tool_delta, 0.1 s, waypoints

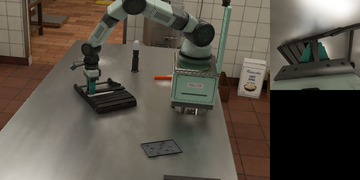R -173 819 1718, 0 100 0, -42 0 91, 25. Camera 874, 3 42 91, 100 -6 0

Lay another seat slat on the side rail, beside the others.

R500500508501501499493
